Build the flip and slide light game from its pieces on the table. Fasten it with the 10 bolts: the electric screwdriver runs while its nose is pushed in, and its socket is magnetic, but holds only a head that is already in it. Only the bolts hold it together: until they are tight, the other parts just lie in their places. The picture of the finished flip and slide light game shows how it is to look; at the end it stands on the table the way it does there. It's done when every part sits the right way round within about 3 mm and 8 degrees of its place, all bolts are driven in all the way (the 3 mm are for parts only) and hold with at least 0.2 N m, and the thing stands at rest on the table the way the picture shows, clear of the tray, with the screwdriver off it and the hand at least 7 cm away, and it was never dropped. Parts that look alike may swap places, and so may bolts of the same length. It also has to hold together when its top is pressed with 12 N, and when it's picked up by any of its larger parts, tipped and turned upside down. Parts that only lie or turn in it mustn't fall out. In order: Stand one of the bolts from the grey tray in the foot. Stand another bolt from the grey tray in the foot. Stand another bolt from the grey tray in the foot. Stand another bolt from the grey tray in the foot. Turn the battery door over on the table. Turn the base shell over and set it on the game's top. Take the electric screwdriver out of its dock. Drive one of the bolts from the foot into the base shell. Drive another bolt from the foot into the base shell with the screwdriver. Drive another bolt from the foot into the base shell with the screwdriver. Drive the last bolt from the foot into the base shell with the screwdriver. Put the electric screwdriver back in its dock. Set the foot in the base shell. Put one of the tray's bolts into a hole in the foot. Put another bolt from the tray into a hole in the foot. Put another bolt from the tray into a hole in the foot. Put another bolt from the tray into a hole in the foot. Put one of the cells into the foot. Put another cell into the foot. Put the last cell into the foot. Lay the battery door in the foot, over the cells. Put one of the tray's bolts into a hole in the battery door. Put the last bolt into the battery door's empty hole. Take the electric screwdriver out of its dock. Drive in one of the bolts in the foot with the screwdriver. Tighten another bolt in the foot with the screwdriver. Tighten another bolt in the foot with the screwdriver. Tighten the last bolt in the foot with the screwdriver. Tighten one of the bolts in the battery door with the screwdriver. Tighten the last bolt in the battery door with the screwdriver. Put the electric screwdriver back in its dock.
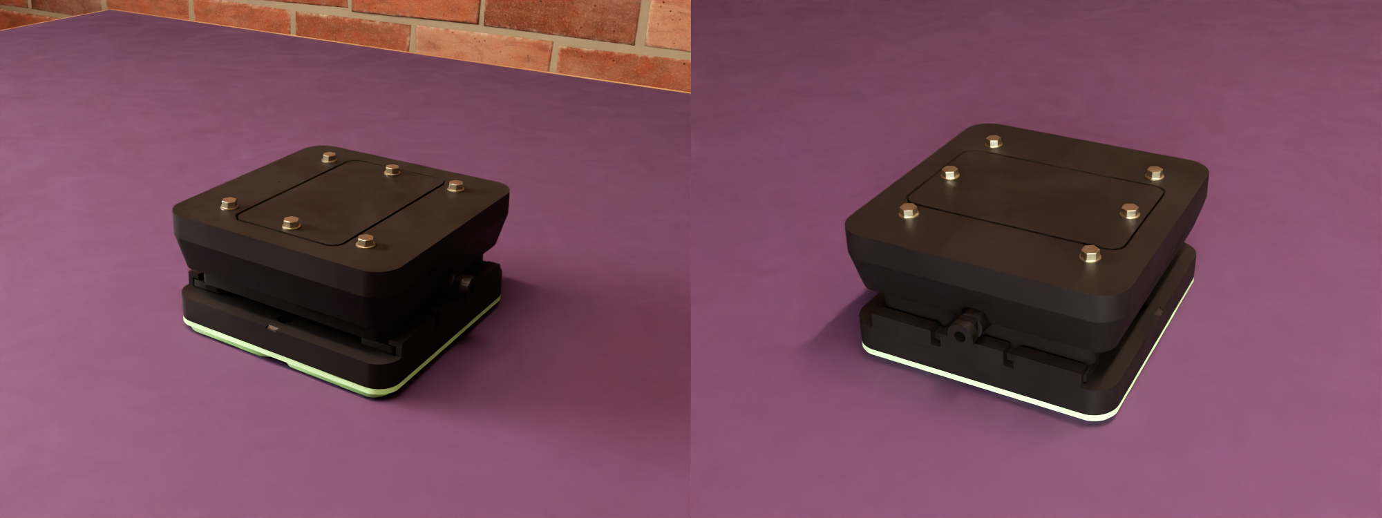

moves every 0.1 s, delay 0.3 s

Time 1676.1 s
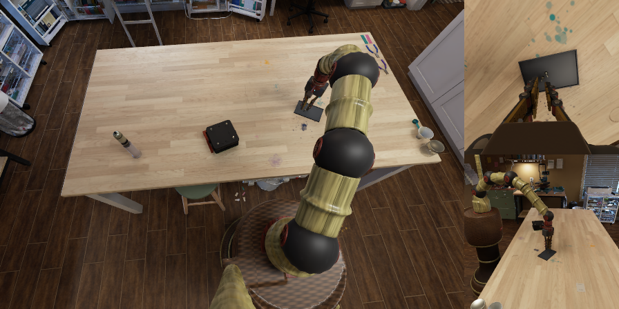C565 R598729428500600499582500442015e573595348

hold
hold
hold
hold
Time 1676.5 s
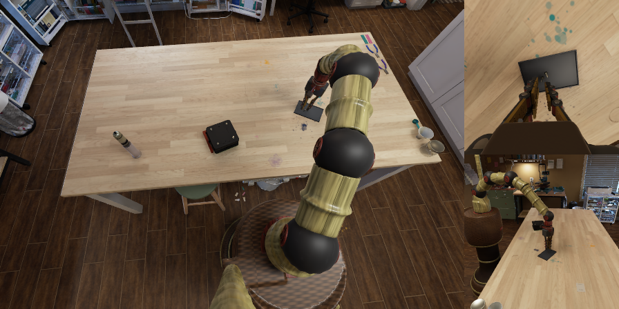C565 R598728428500600499582500442015e573595348

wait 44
R499499499500503499500
R500502499500506499500
R501506500500512500500
R502509500500517500500
R502508500500517500500
R501506500500513500500
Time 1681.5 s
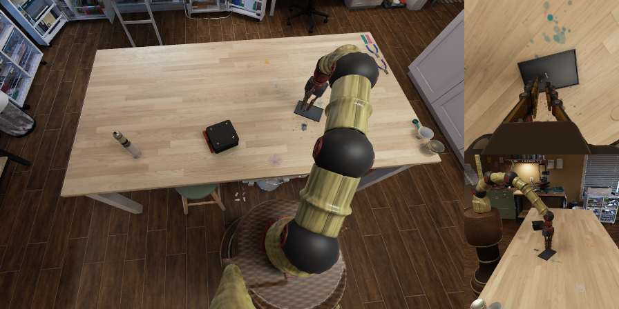C565 R598729428501600499579499439015e573595348

R500501500500507500500
R499500499500503500500
R499498499
hold
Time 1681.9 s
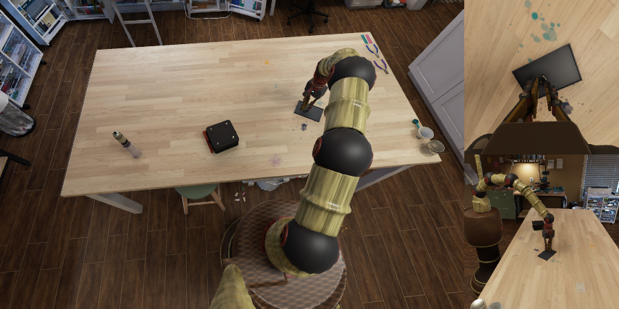C565 R599733429500600499563499423015e574599349

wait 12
R499499499
R498501498
R498502498
R499502498
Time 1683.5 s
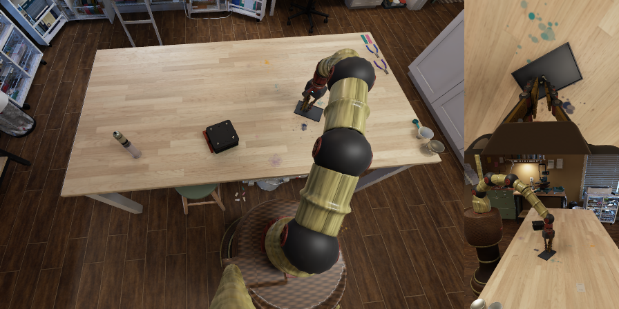C565 R599733429500600499562499422015e574600349

R500502499
R500502499
R499502499
hold
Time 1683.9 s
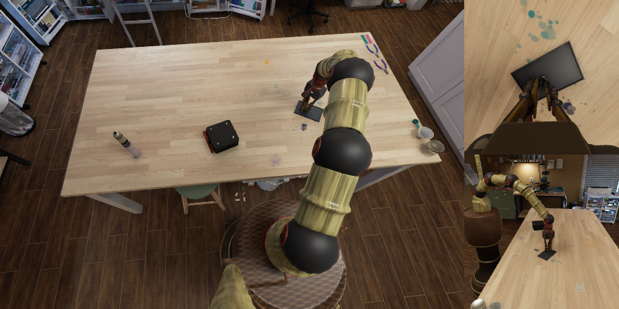C565 R599735429500600499562499422015e574601350

R499498499
R499498498
hold
hold
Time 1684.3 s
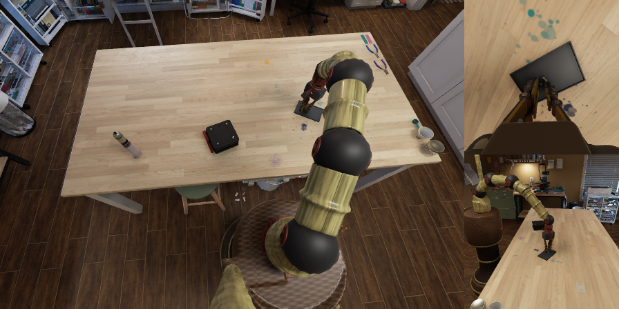C565 R599736429500600499562499422015e574601350

hold
hold
hold
hold
R499498499500500500492
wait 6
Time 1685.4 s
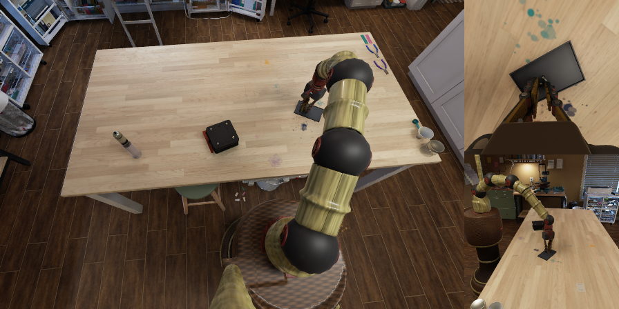C565 R599736429500600499562499422014e574601350

R500498499501500500497
hold
hold
hold
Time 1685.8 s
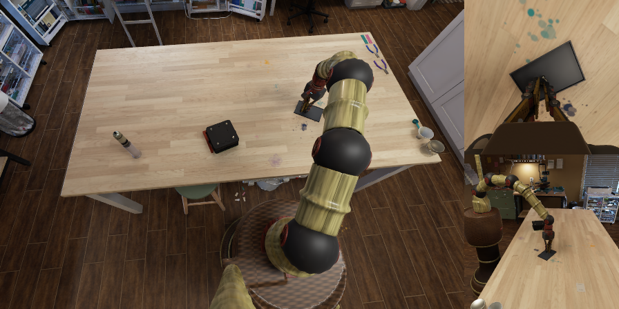C565 R599736429500600499562499422008e574601350

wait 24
R499495498
R499490498
R498480498
R496468498
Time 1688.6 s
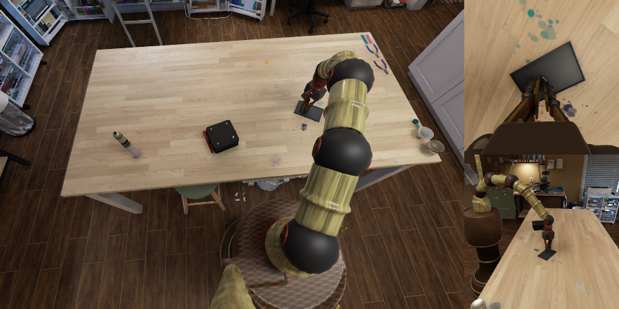C565 R599736429500600499562499422008e575601350

R488459497500501500500
R477456494
R465460490499502500500
R457467489499503500500
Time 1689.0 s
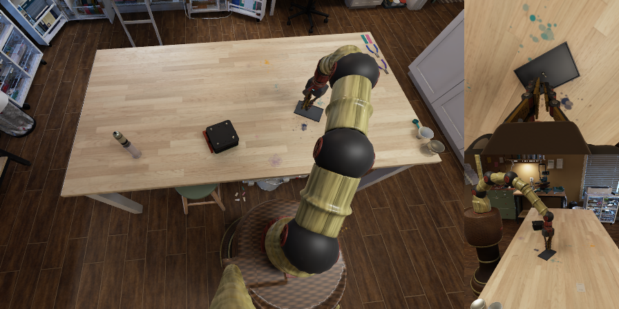C565 R597725428500600500562500422008e572592347

R452476487499503500500
R450483486499503500500
R448488486499503500500
R447493486500504501500
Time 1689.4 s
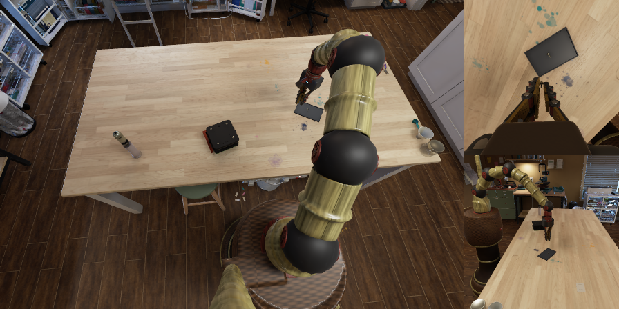C565 R582712424501600500559499419008e563578342

R446496485500504501500
R447496484500504501500
R447496484499503500500
R448498483499503501500
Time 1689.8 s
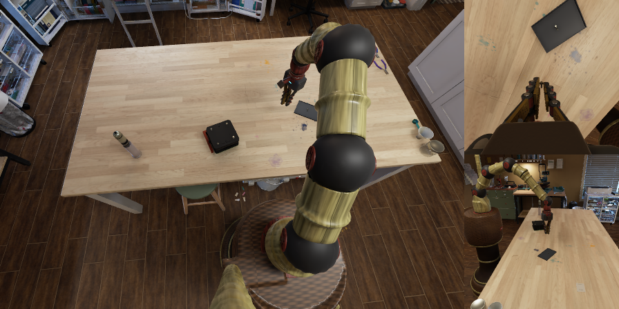C565 R560709419501600500555499417008e552571338

R448499484500503501500
R449498486500503501500
R448498486500504501500
R447497487500504501500
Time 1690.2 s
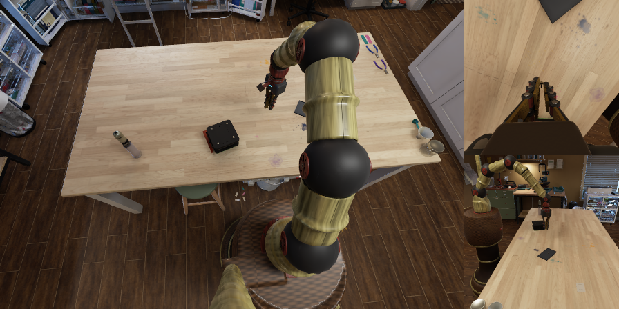C565 R539708413501600499551499414008e541567335

R447498486500503501500
R447498486500503500500
R448497486500503501500
R448497485500504501500
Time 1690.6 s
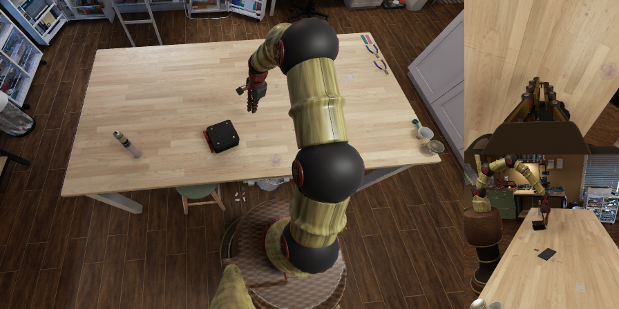C565 R520708408501600499547499412008e533565333

R449498485500504501500
R449500485499503501500
R453502487499503501500
R459504489500503501500
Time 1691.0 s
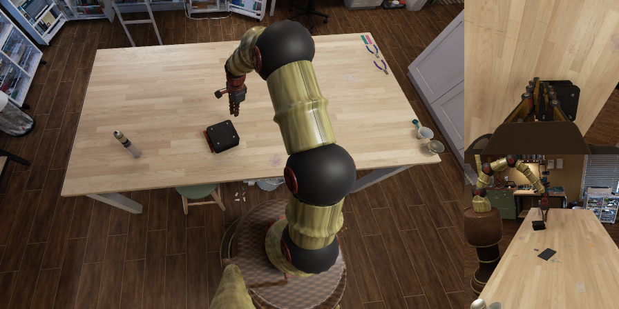C565 R496708402501600500542499409008e519565330

R471505491
R486505495
R497503499
R501502500
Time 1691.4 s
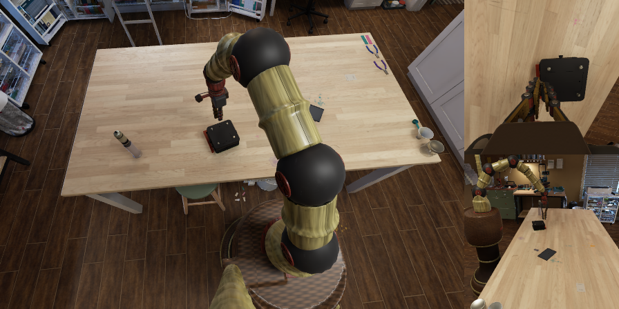C565 R480709398501600499539499408008e512566328

R501502499
R500502499
R500501499
hold
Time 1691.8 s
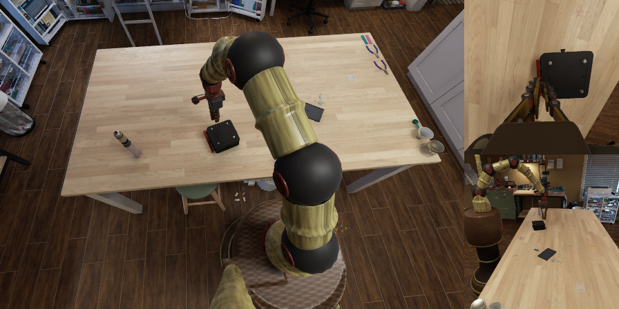C565 R477712398501600499539499408008e509568329

hold
hold
hold
hold
hold
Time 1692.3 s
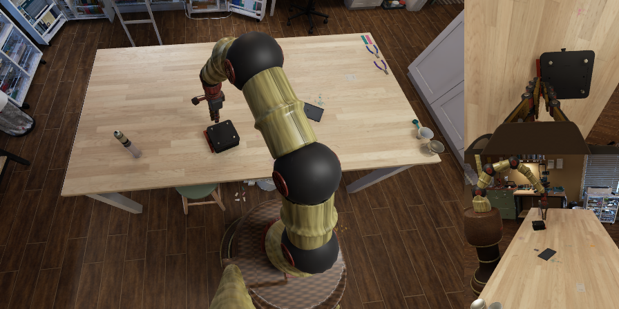C565 R477712398500600499539499408008e509569329

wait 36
R501499499
R503503498500498500500
R504507498500496500500
R505509498500495500500
R505508498500495500500
R504505498
hold
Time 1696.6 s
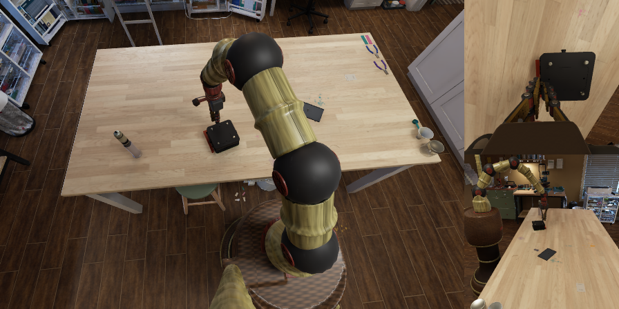C565 R478715397501600499542499409008e509570330

hold
hold
hold
hold
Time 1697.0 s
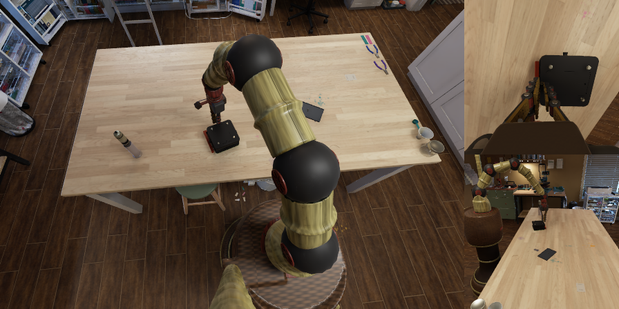C565 R479717397501600499545499411008e509571331

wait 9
R501499499
R500500499
R500501499
R501502499
R501503498
R501502498
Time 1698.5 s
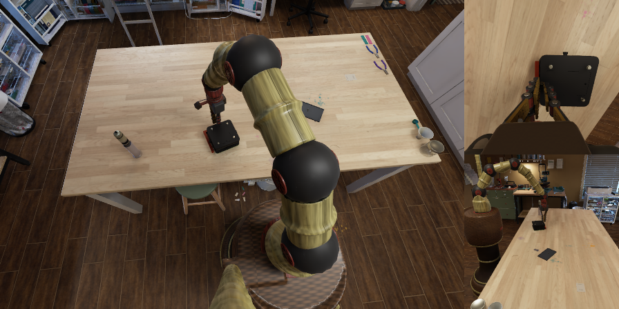C565 R479718397501600499545499411008e509571331

R501501499
hold
R501500499
R501498499
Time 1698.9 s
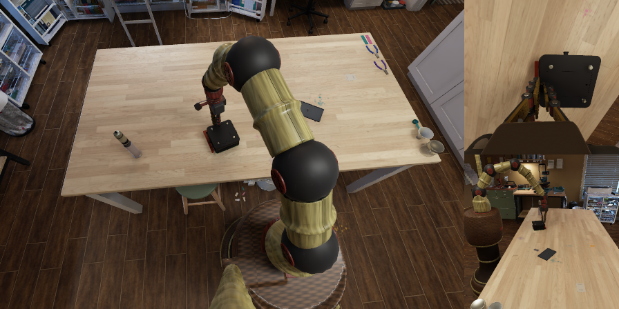C565 R479719397501600499545499411008e509572331

hold
hold
hold
hold
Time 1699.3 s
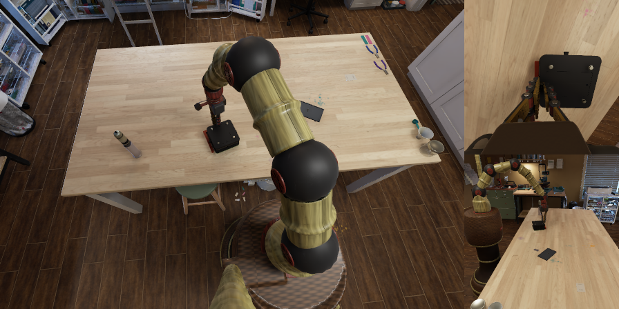C565 R479719397501600499545499411008e509572331

hold
hold
hold
R501498499500500500505
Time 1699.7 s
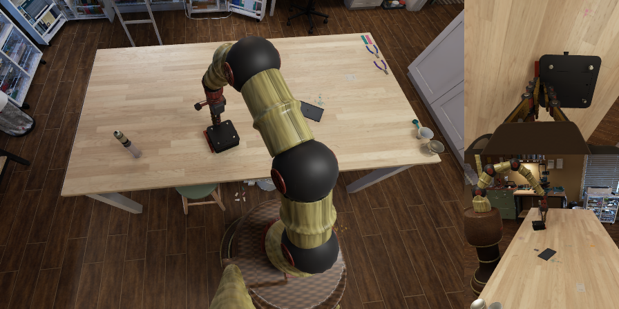C565 R479719397501600499545499411008e509572331

hold
hold
hold
hold
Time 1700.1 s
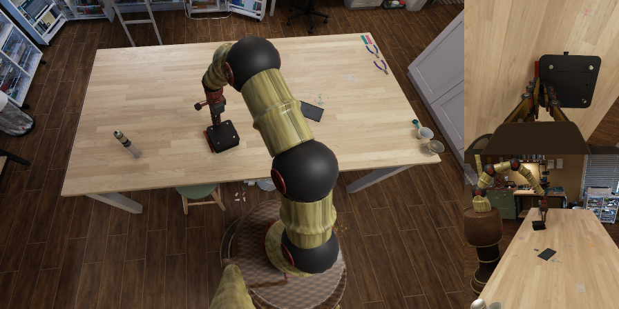C565 R479719397501600499545498411008e509572331

hold
hold
hold
hold
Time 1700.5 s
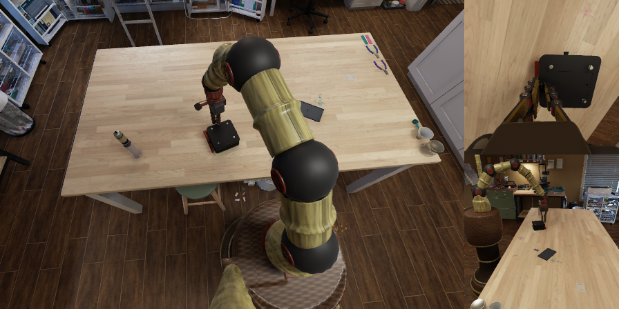C565 R479719397501600499545498411013e509572331

hold
hold
hold
hold
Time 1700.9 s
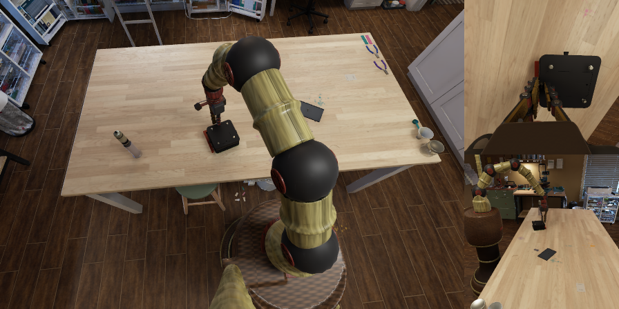C565 R479719397501600499545498411013e509572331

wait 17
R501494499500500502500
R501490499499500504500
R503490500496501508500
R505493501493501513500
R506496502491501518500
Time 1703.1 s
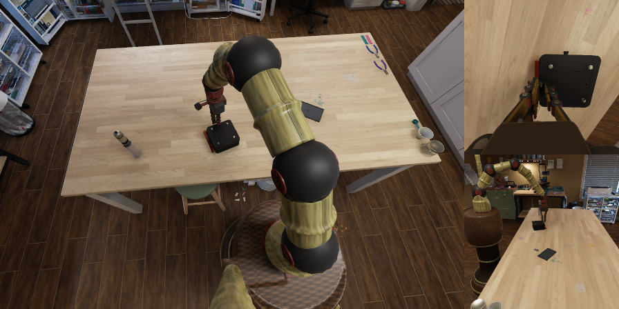C565 R479718397499600499545499411013e509572331

R505497503490502521500
R505498502489502523500
R505498502490502523500
R506498501490502523500
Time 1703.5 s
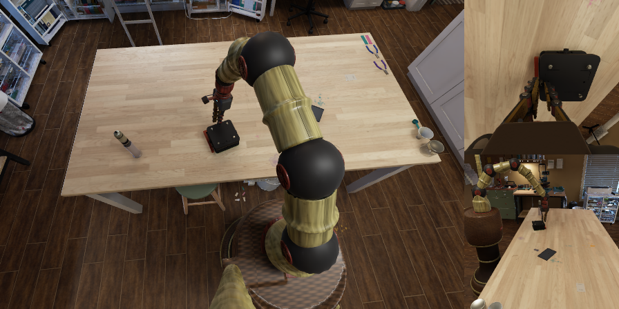C565 R480716398477596487544499410013e519573336

R506499501490502523500
R505499502490501523500
R505500502490501523500
R505500501490502524500
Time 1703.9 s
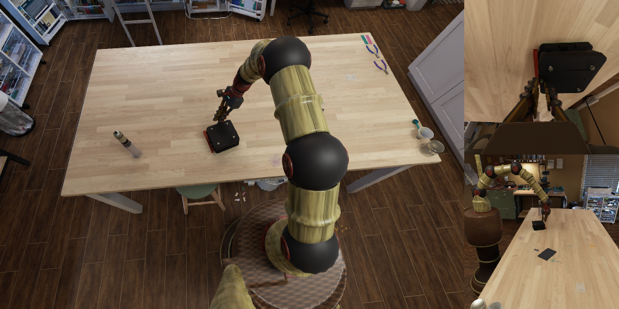C565 R481716398451584476542499409013e527579341

R505501500490502523500
R505501500492502521500
R503501500493502517500
R502500499495501512500
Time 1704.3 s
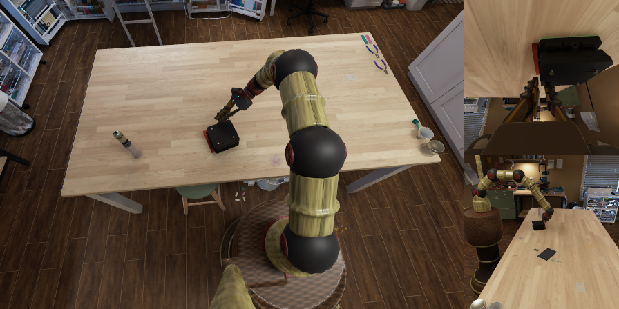C565 R483716399425557467540499409013e539598351

R501499499497500507500
R501499499499501504500
R501499498499501503500
hold
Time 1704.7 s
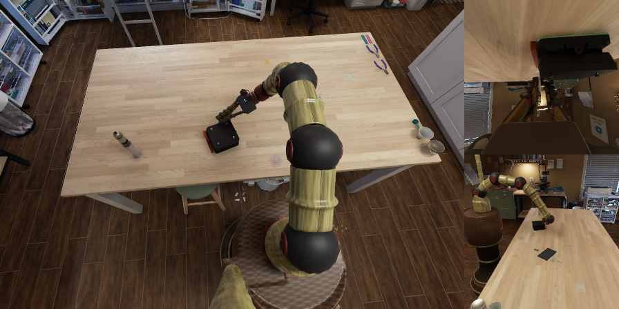C565 R484717399416541464539500408013e542608354

R501499499499500502500
R501498500
hold
hold
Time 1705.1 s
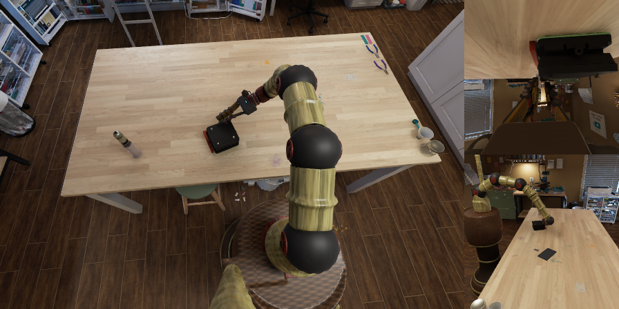C565 R484717399415538464539500408013e544611355

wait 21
R501500498
R500502497
R499502497
R498501498
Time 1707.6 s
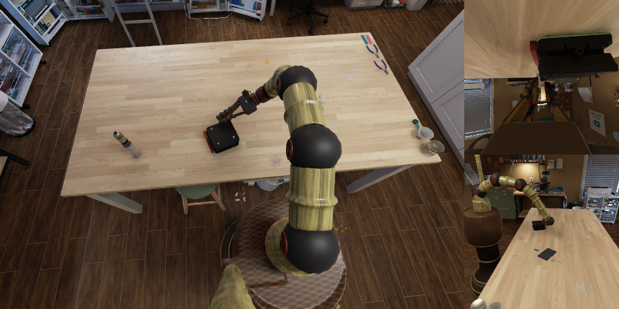C565 R484717399414537464539500408013e544612355

R498501498
R498501497
hold
R500499498
